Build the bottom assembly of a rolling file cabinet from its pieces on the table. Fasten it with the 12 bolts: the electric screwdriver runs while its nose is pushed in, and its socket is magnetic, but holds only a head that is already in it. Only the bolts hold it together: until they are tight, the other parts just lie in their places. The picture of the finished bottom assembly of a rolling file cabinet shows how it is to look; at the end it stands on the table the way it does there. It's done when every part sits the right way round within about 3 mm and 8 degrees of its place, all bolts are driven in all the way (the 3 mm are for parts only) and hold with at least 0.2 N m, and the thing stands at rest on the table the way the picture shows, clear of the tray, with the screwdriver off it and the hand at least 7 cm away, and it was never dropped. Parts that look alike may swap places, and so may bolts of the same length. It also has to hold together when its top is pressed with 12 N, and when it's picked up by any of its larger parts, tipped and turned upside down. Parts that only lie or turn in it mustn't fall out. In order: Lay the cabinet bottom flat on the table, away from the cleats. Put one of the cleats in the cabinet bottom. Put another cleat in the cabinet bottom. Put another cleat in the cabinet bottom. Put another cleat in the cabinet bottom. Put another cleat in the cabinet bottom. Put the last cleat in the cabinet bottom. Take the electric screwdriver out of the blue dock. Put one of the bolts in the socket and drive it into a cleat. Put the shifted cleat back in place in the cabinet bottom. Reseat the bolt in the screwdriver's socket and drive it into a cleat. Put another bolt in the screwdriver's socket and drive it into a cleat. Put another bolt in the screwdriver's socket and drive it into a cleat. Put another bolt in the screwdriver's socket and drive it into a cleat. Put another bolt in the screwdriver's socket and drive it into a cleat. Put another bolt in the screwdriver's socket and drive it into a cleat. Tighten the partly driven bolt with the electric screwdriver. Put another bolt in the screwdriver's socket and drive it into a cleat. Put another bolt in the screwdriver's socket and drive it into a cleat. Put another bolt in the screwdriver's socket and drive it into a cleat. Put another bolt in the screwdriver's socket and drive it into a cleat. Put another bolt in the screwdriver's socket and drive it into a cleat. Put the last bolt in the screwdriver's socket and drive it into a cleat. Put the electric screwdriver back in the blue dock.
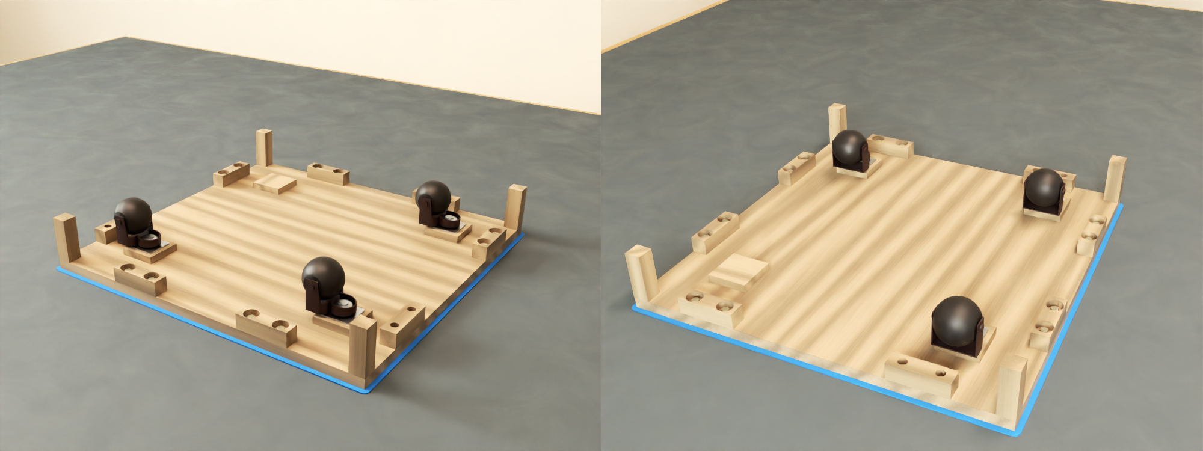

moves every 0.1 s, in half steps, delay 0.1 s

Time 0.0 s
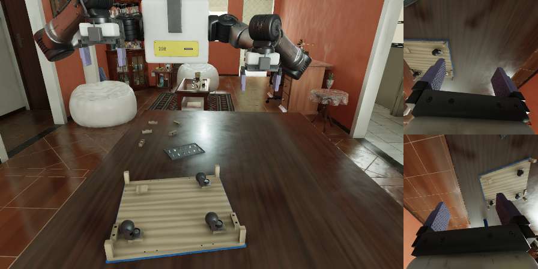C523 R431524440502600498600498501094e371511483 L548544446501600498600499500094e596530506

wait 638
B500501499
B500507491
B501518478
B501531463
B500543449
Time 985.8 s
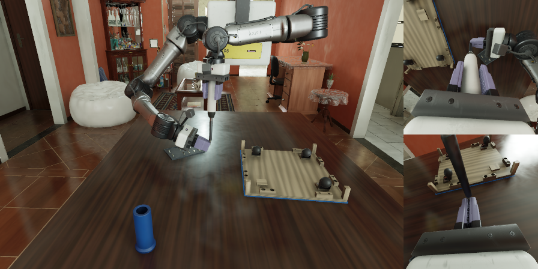C523 R510595451591537482481499402002e430565530 L513552451497600500409497541030e592494470

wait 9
L497500501
hold
hold
L500500500
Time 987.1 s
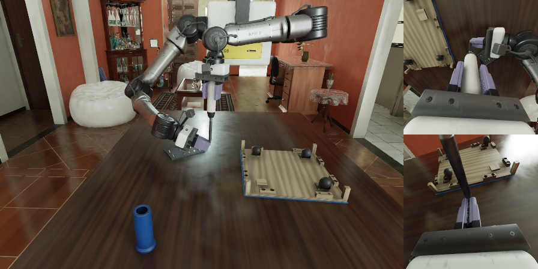C523 R510595451591537482481499402002e430565530 L513553452497600500409497541030e591494470

L500502500
hold
R498498499500496500500
R499498497500492500500
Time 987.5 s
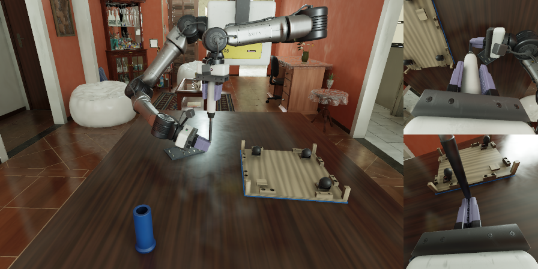C523 R510595451591537482481499402002e430565530 L513553452497600500409497541030e591495470

R501498498498490499500
R501498498500492500500
R500500500500502500500
R498500499500510500500 L500500500
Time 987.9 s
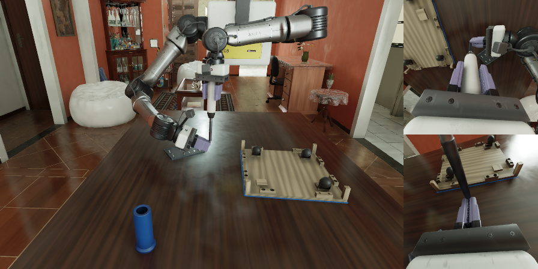C523 R510595451592537487487499401002e431565529 L513553452497600499409497541030e591495470

R497500501501512498500
R498500499501512498500
R501498498500514500500
hold
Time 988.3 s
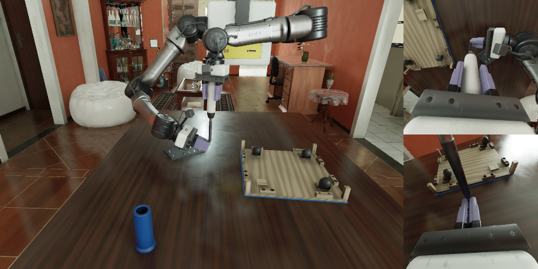C523 R510595451591536479478499402002e430565531 L513553452497600499409497541030e591495470

R499502502500502500500
R500502500500494500500
R500502500500490500500
R500502500500492500500
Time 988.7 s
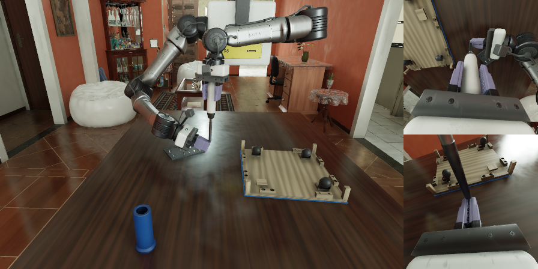C523 R510595451591536479478499402002e429565532 L513553452497600499409497541030e591495470

R500502500500496500500
hold
hold
hold
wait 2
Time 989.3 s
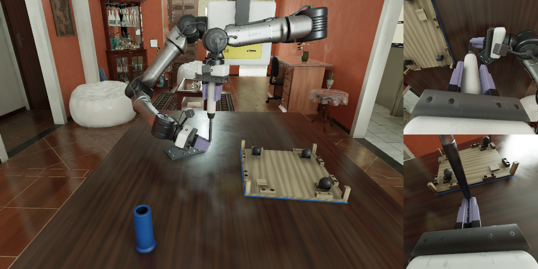C523 R510595451591536481481498402002e430565531 L513553452497600500409497541030e591495470

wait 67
R500502500500500500515
R500502500500500500508
hold
hold
hold
hold
R496500501
R478498503501500503500
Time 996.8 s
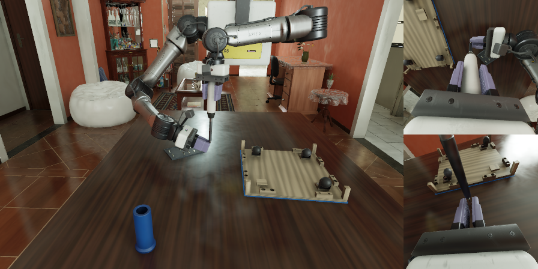C523 R510595451591536481481499402009e430566531 L513553452497600500409497541030e591495470

R458496507502500507500
R452496515503500522500
R459496522507502541500 L502498501
R468492525511502555500 L522498503500492500500
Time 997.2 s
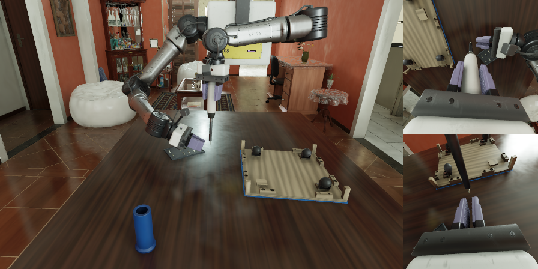C523 R503595453589542482481499402009e425562532 L513553452497600500409497541030e591495470

R472490526513502561500 L546498507500484500500e546486497
R475490529512502563500e472440471 L571498514501474498500
R476492532514504564500 L586498519501468498500
R477498536516508565500 L596502522500464500500e594490503
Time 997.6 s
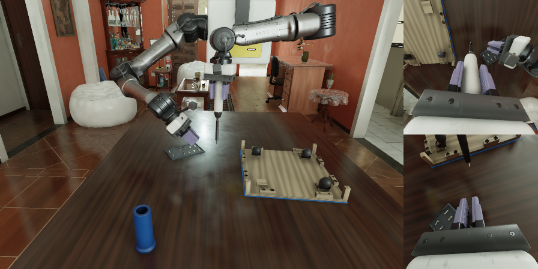C523 R498593458564576485480498402009e416547528 L521553453497600499405497531030e600493470

R478496535516512563500 L598498521500464500500
R478500535517516561500 L588512515502470501500
R478502539518520559500 L572526512502476501500
R477506547520526553500 L544546509500486500500
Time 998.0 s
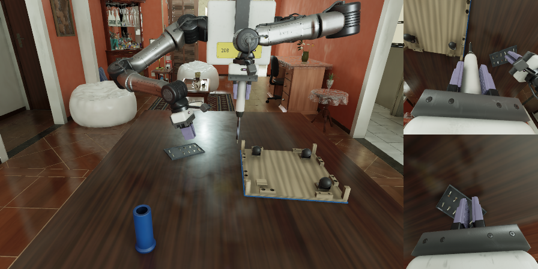C523 R494593465524597492473499404009e417543521 L540554458497600498400497507030e618492471

R477510554520534547500 L520558505501492498500e512526502
R475514555520544539500 L504558501
R475518555519552530500 L501546498
R477522554514558520500 L501524498
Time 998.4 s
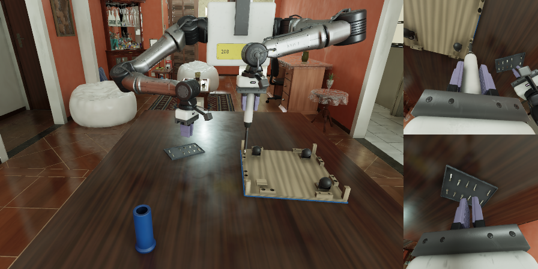C523 R489596475490599503451498413009e421547516 L546565459498600499400498500030e623497471

R480530552511560512500
R484536545508554507500
R490540537505544504500e495510534
R495542521502526501500 L500498500
